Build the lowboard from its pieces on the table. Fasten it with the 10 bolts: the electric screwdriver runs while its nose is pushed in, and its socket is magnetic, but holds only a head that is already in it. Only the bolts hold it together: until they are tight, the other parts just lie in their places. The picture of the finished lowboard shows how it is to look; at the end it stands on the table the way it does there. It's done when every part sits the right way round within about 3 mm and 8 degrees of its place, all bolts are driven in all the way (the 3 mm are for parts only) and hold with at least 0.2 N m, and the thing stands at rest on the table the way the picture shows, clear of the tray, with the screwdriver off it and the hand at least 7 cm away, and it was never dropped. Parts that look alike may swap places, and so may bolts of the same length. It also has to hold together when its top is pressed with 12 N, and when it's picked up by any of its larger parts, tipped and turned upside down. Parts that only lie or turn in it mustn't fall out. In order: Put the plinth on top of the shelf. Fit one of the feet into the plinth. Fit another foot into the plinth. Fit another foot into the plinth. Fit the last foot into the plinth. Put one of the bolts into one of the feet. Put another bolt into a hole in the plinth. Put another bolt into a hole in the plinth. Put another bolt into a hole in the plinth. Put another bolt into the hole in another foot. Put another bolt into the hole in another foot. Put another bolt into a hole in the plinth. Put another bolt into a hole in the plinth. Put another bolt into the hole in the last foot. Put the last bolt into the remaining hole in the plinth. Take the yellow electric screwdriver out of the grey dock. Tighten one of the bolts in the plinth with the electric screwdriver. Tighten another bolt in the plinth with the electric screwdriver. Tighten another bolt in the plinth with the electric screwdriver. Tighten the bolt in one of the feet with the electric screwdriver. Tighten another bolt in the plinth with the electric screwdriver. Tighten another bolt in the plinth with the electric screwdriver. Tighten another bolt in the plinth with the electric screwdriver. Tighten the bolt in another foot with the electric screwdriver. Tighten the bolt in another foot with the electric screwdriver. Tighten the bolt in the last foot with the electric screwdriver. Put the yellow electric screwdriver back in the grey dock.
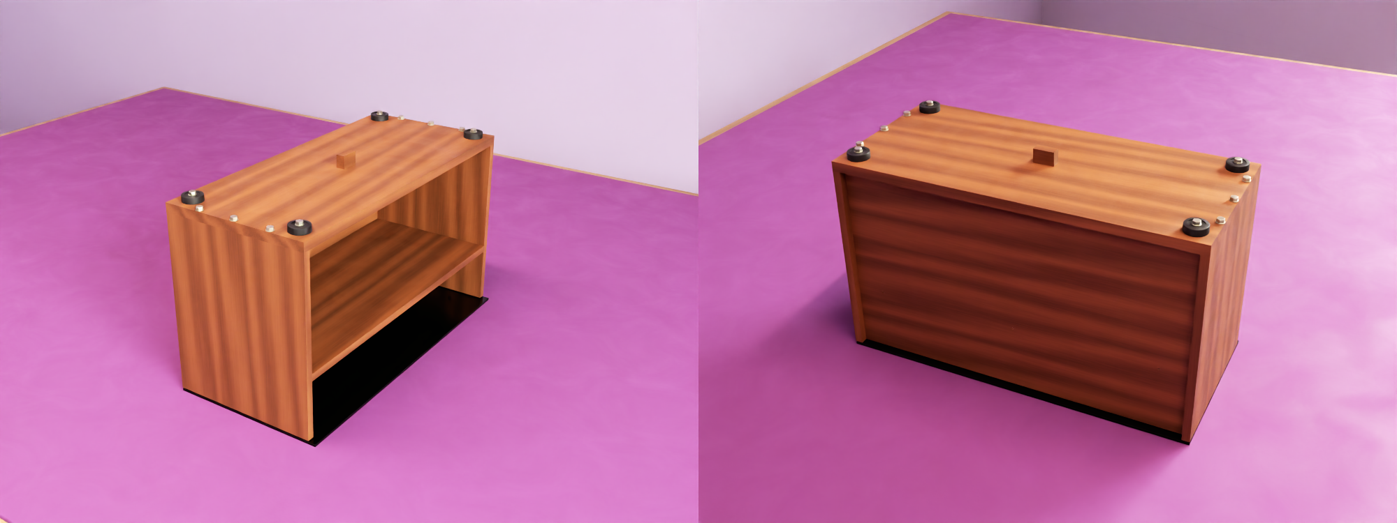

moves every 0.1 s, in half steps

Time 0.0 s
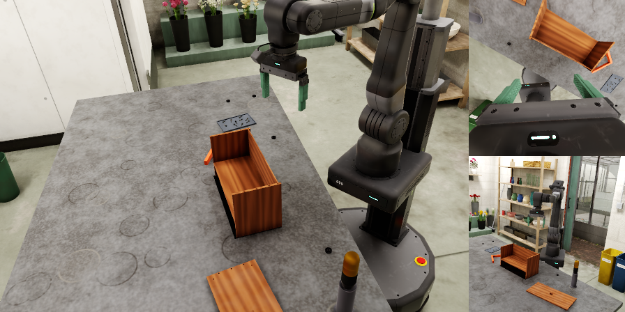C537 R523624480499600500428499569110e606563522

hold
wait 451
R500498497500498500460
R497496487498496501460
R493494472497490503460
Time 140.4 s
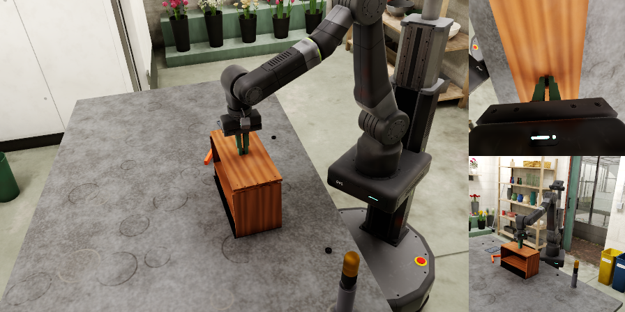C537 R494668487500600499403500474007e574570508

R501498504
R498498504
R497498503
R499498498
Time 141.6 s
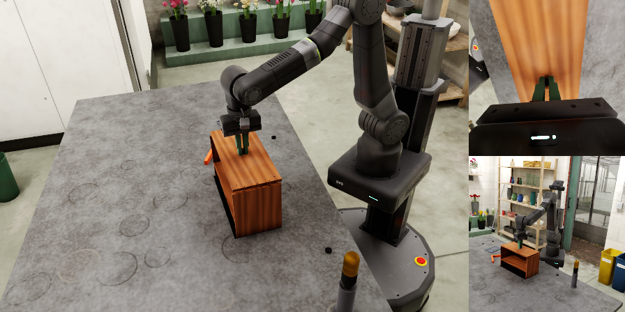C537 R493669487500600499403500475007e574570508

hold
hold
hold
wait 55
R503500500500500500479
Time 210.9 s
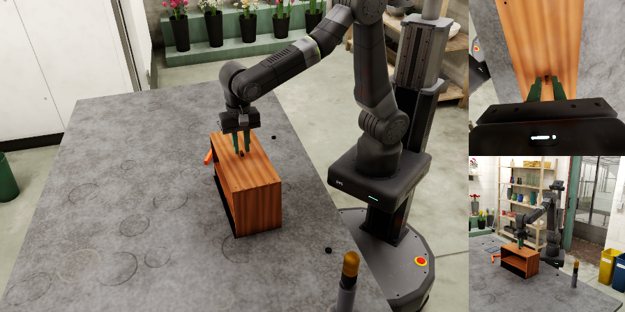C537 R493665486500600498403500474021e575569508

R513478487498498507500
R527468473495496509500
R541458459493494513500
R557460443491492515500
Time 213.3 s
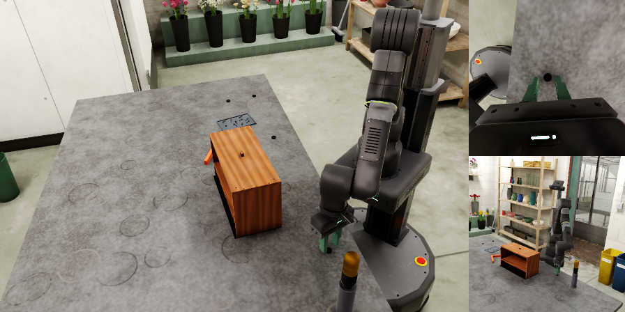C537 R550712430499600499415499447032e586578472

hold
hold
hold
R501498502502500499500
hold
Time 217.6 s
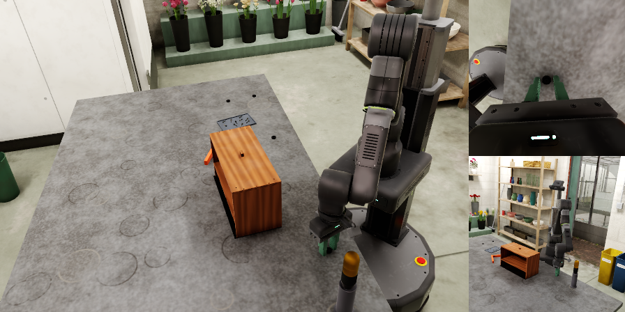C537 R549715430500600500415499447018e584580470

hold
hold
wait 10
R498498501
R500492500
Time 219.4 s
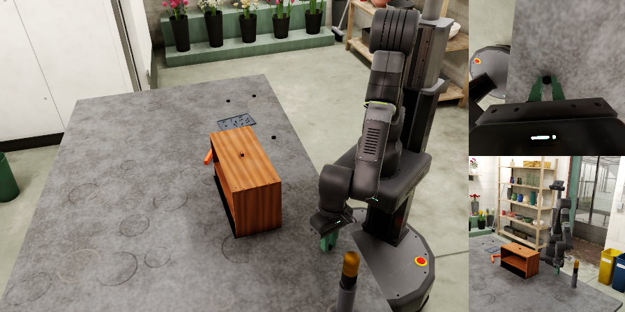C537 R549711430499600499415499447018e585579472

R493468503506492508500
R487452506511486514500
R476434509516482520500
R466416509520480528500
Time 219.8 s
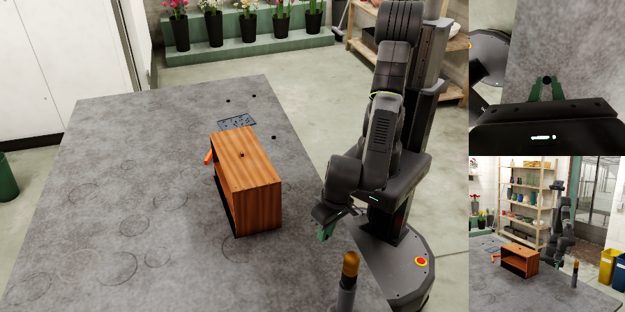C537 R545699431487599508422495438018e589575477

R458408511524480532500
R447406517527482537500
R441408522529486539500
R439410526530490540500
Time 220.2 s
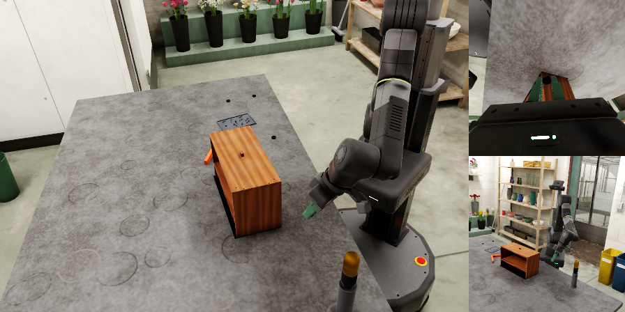C537 R534680434460589523432489427018e594572483

R433412529532494543500
R426418529534500545500
R418426533537506545500
R414434537538508544500
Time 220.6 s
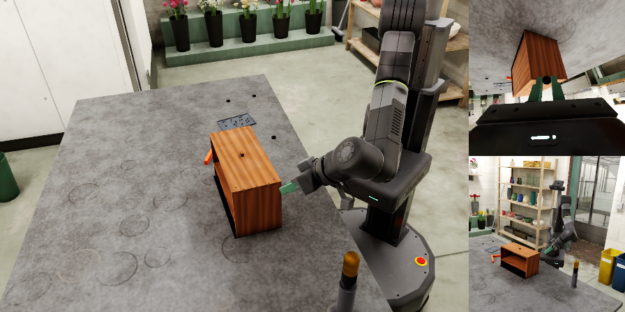C537 R518663441437564543435487425018e592573481

R411448536540510543500
R411466536543512540500
R414488534545514536500
R420510531545512533500
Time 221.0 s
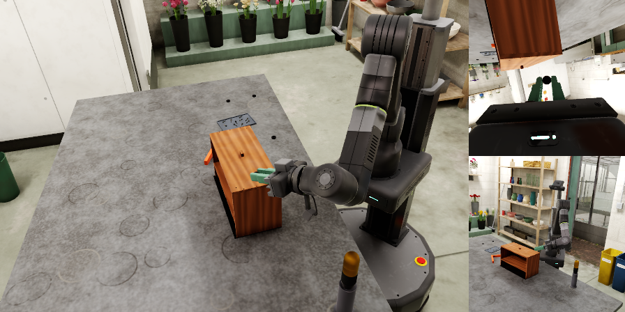C537 R500657447429529564432492427018e581581471

R433526529544508529500
R449534523539504523500
R469534515530502514500
R485532510516502507500
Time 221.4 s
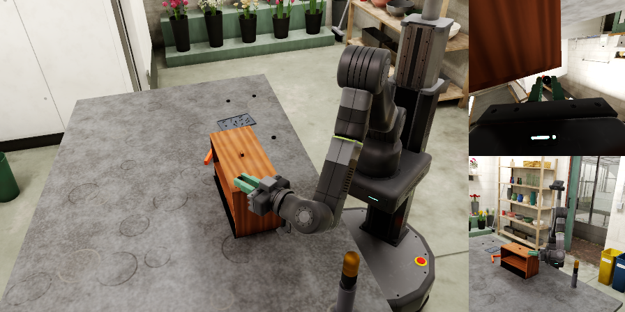C537 R490664451429502570430500429018e567594460

R497524505
R500510503
hold
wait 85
R498502504
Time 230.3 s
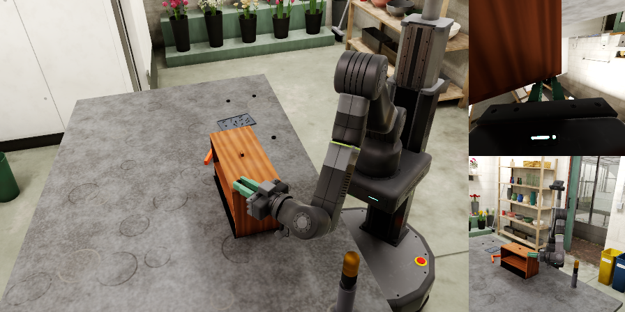C537 R490666451429501570430500429018e565597458

R498504507
R497504505
R500504503
hold
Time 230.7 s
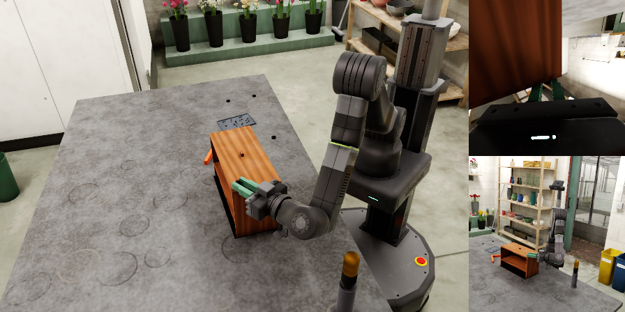C537 R489667452429501570430500429018e565597458

R501504502500500500515
R501504502500500500507
hold
hold
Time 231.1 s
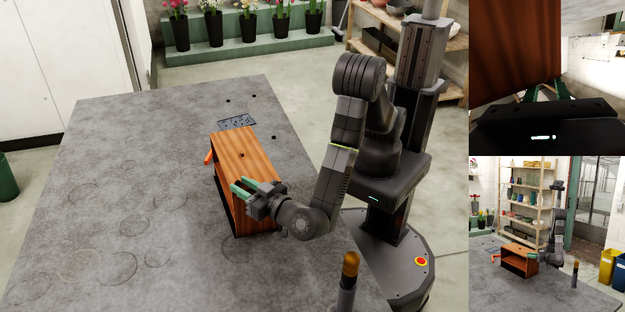C537 R489667452429500570430500429032e564597457

hold
hold
R501502502497500500500
R500502503493500495500
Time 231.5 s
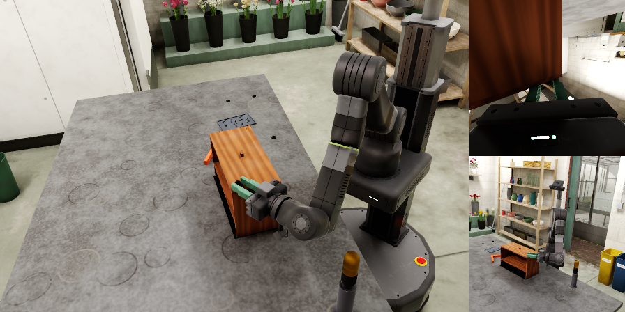C537 R489667452429501570430500429025e565597458

R500500503488500489500
R500498503481500482500
R503496503474500477500
R503494503471500474500
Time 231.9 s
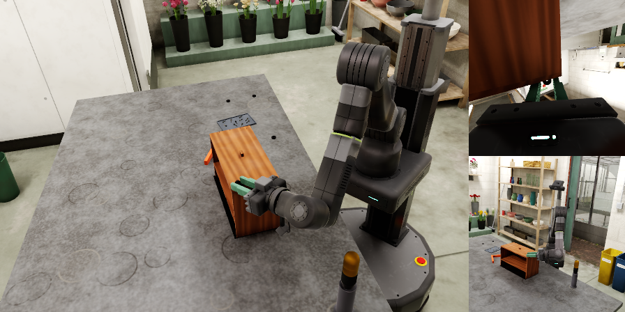C537 R489667452430518569430500429025e568592462

R501494502473500473500
R500496503473500473500
R498498501473500473500
R500498503473500473500
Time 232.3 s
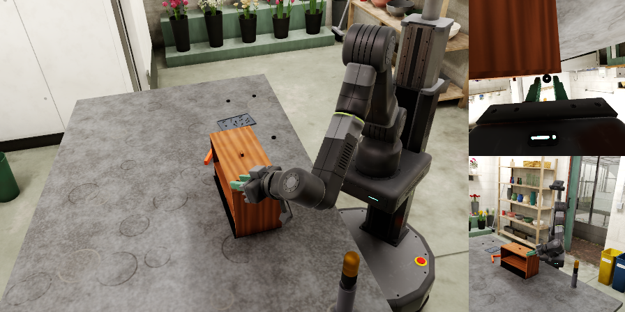C537 R489667452436545563430499429025e572584470

R500500503473500473500
R500500500471500474500
R500500500471500474500
R500500503473500473500
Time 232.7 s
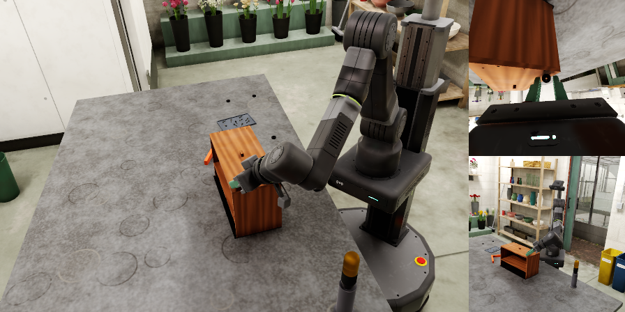C537 R489667452447568551430499429025e574580477

R500500503473500473500
R501500502473500473500
R501500502473500473500
R501502502473500473500
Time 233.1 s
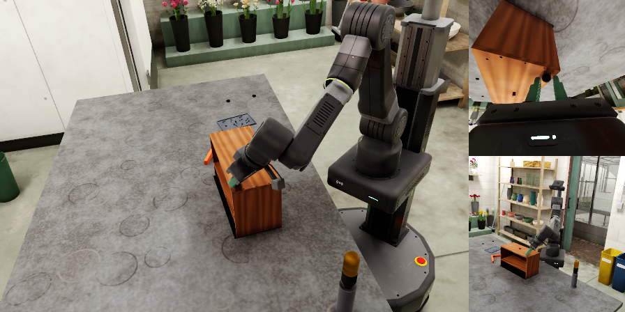C537 R488667453462585536430499429025e573577484

R501502502473500473500
R501502502473500473500
R503502503473500473500
R503502503473500473500
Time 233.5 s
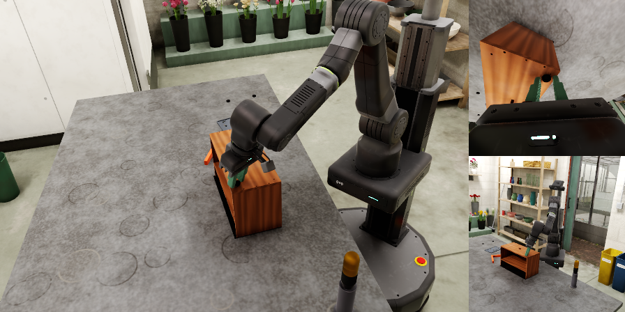C537 R488668453480596518429499429025e571576488

R501500502473500473500
R501500502473500473500
R501498502473500473500
R501498502473500473500
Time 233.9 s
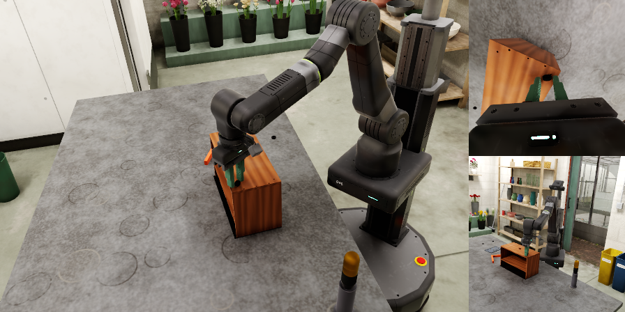C537 R488668453500600499429499429025e566577492

R500498503473500473500
R500498503478500479500
R501498502485500484500
R503496500491500492500
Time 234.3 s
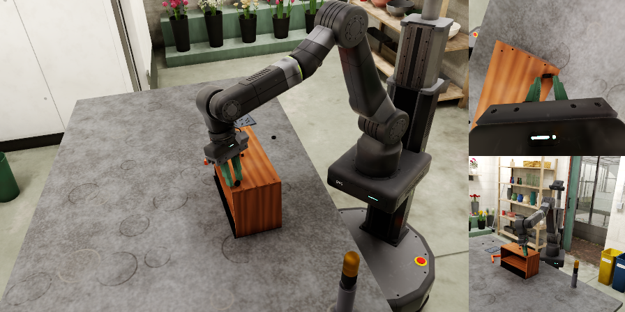C537 R488668453516597483429499429025e560579494

hold
hold
hold
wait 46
R503500500
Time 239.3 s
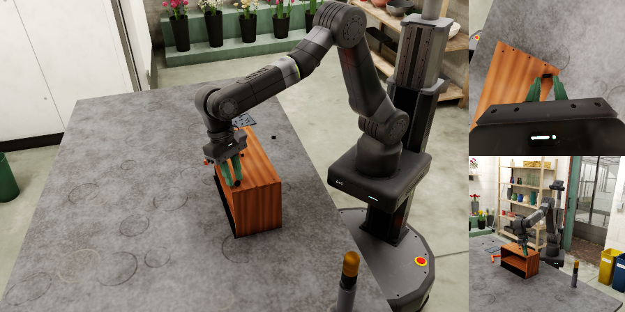C537 R488668453517597481429499429025e560579495

R504502499
R504504499
R504504499
hold
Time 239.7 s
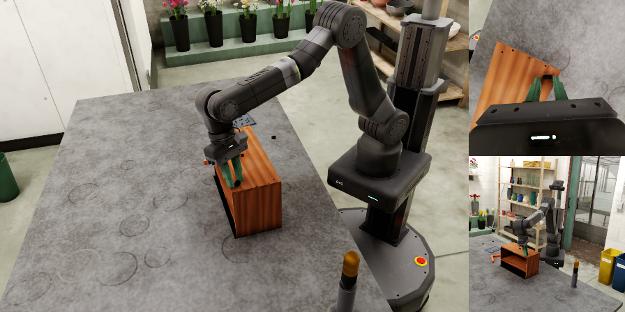C537 R488669453517597481429499429025e560579495

hold
R503498500500500500476
hold
hold
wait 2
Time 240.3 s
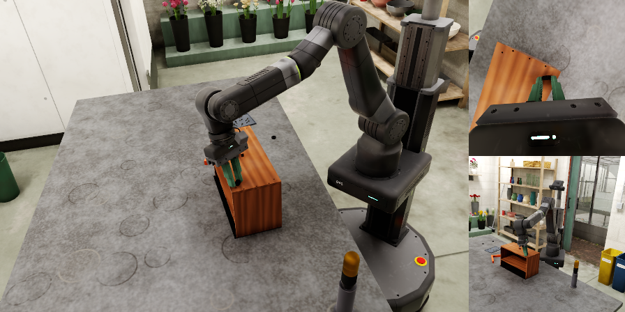C537 R488669453517597482429499429017e560579495

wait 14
R503494500
R503490500
R503488500
R503490500503502500500
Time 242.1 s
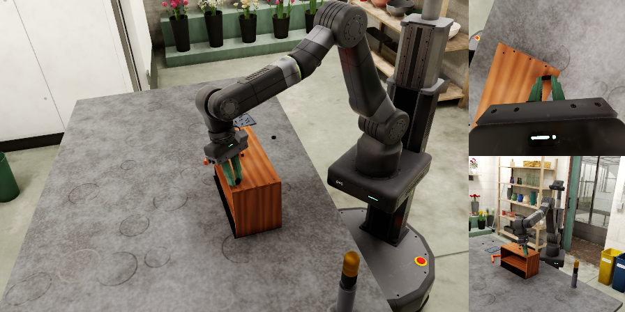C537 R489668453517597482429499430017e560579495

R503492500511502504500
R503492500522502508500
R501486502535504515500
R501482502545508520500
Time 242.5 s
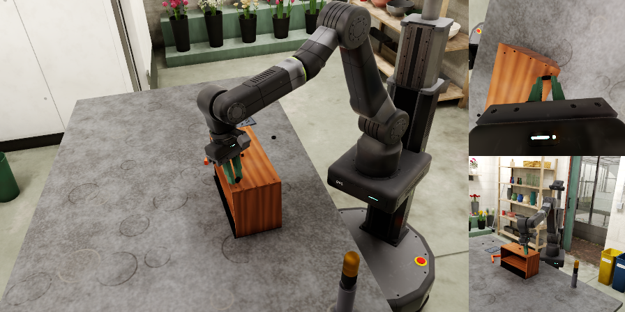C537 R488666453511599496427505432017e562579492

R502482499550508527500
R502486499552508530500
R503490497551506531500
R503494495549506532500
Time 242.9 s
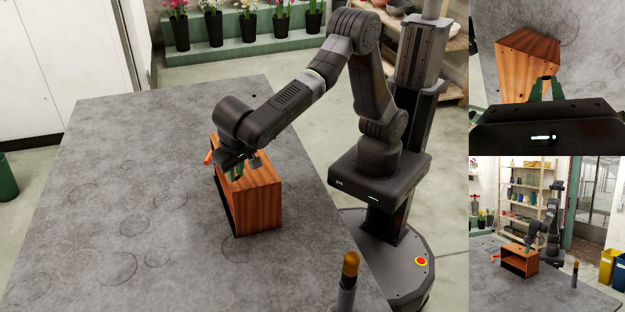C537 R488663453492594532421514440017e566580483

R502498493549504535500
R501502494549502538500
R500504497547502539500
R502506499544500539500
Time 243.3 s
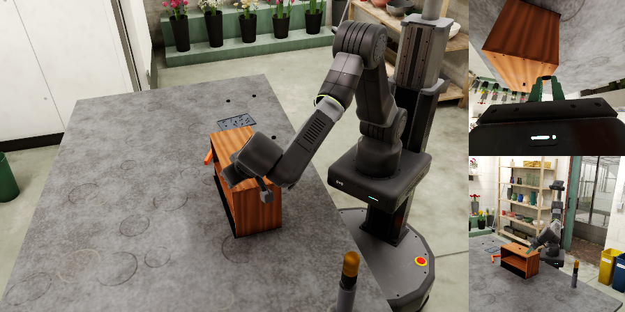C537 R489663451470572562416512447017e567585472

R500506500543496540500
R500506500541492541500
R499506498538490541500
R499506498531490534500
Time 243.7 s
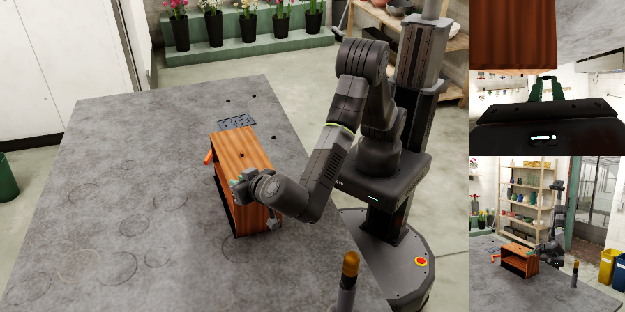C537 R488664450450539577417503445017e567592463

R498508501520492522500
R500508503510496510500
hold
R501502502
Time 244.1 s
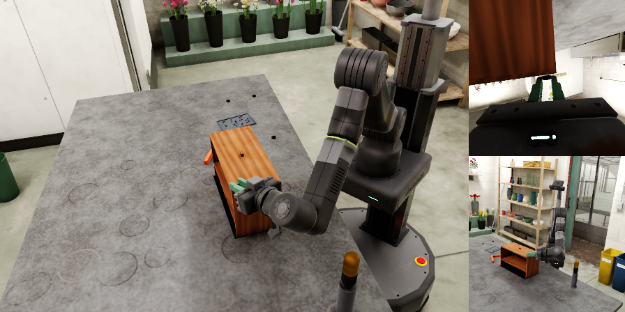C537 R488666450444526579419500442017e566595460

hold
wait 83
R498500504
R496502508
R496504508
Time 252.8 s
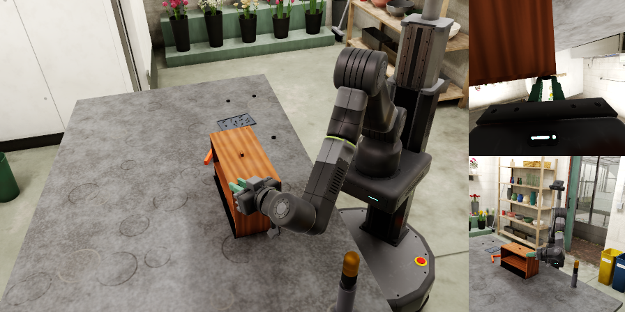C537 R488667451444526579419500442017e565595460

R499504506501500502514
R501502502501500502511
R501500502
hold
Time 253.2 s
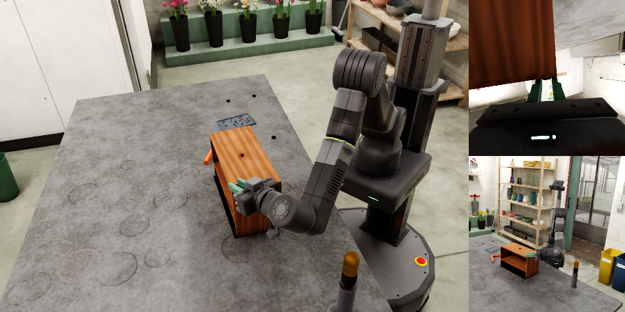C537 R487667451444525579419500442030e565596459

hold
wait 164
R501498502
R503492500
R505480496
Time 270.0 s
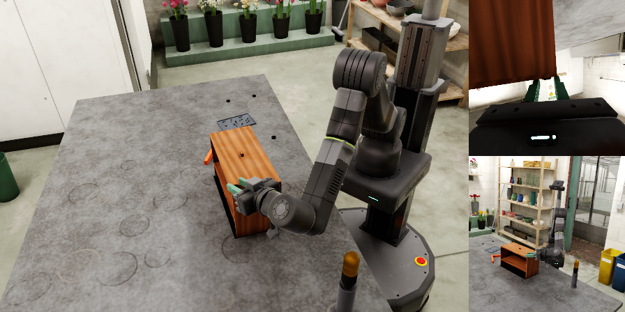C537 R488667451444525579419500442028e565595460

R507474492
R508474494497500500504
R507478502
R506480513494502499500
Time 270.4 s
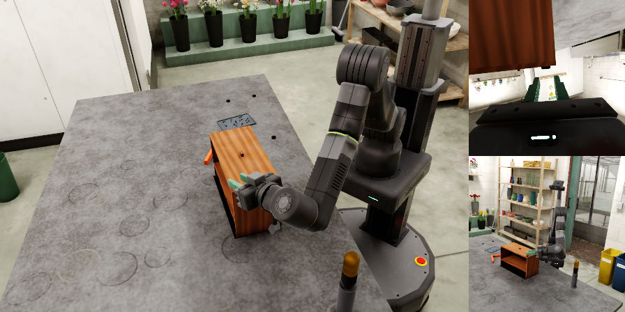C537 R489662450444527578419499442028e567593461

R506476529487504497500
R509466546479506496500
R516460567473508496500
R522460585468510495500
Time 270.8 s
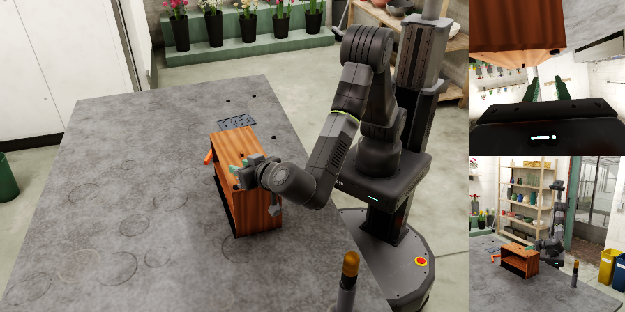C537 R491656459448538576416494446032e571584471

R527464594465510495500
R530470597465512495500
R531480596466516496500
R530488594466518496500
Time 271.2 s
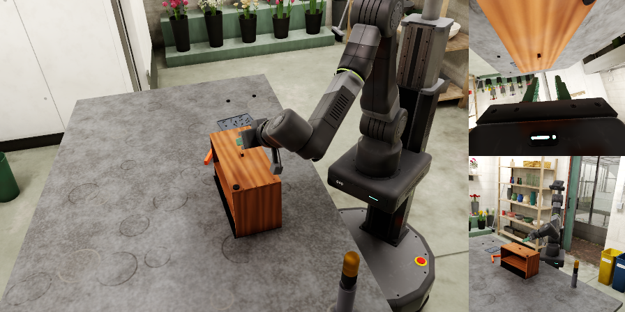C537 R496650479456558568411484456032e581571492

R528496595468520498500
R528500598468522498500
R528506595468524498500
R529512593469526500500
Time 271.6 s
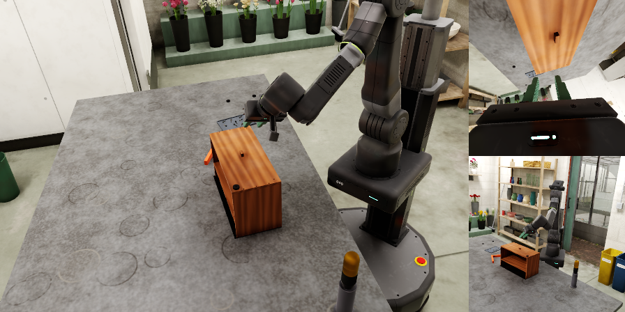C537 R501650497465573559406477473032e590565509

R529518593470530501500
R527522594471532503500
R527526594471534503500
R526530592473536504500
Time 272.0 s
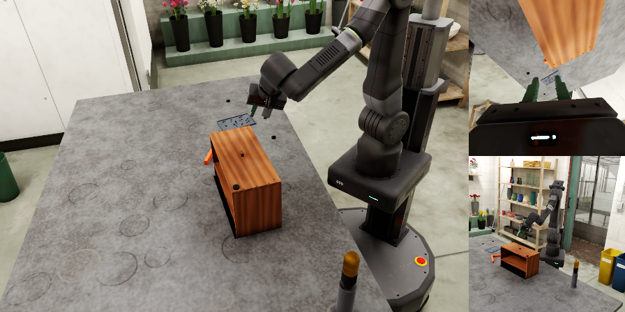C537 R507654517476585548404473500032e598563518

R525538591474538503500
R524546586476540502500
R524552584477542503500
R524554581480542504500
